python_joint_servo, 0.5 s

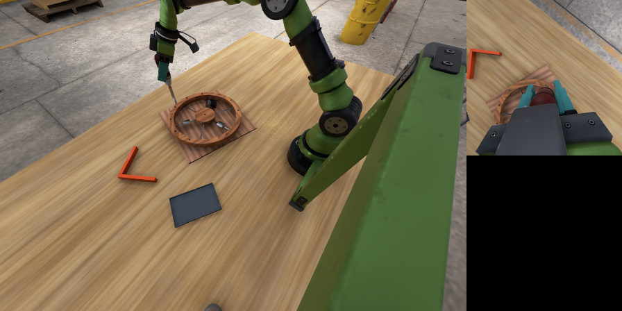R joints -4 41 6 63 -4 68 -66, 587 138 188, 28 32 -91, 76 -65 1, 39. Camera 23 444 534, 34 -44 -83, -79 -61 0
arm.servo_j([-0.070, 0.714, 0.108, 1.099, -0.077, 1.184, -1.153])
arm.gripper.move(0.039)

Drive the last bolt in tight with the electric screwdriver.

arm.servo_j([-0.079, 0.719, 0.110, 1.105, -0.073, 1.168, -1.140])
arm.gripper.move(0.029)
